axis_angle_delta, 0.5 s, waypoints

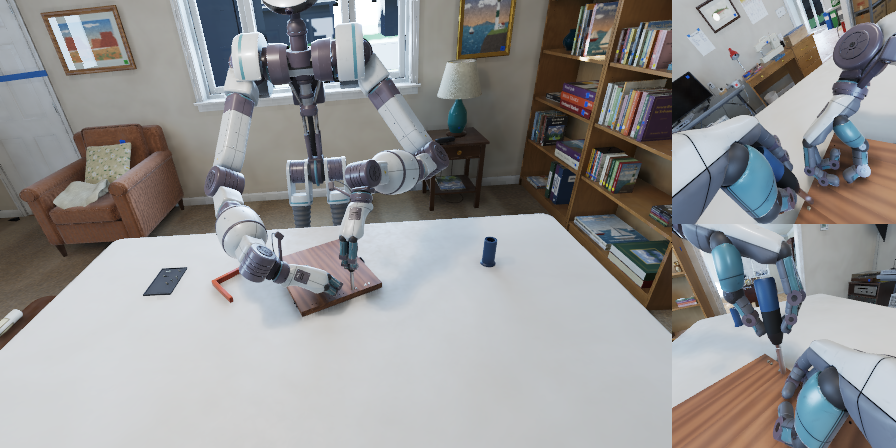R 635 82 28, -56 33 -76, 50 86 0, 0, tips 24 44 133, 27 72 136, 9 55 93. L 650 160 133, 3 -3 -100, -98 17 -4, 21, tips 22 -36 153, 33 -79 154, 9 -76 154. Base. Camera 1546 199 760, -87 -7 -49, -4 100 -9

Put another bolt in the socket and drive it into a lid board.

right position: 0.0 0.0 0.0; thumb: 0.0 0.1 0.0; index: 0.0 0.0 0.0; middle: 0.0 0.0 0.0
left position: 0.0 0.1 -0.7; rotation: 0.47 0.87 -0.11 0.2; gripper: 0.6; thumb: 0.4 -3.1 -1.1; index: -0.3 2.1 -0.7; middle: -0.1 1.0 -0.5
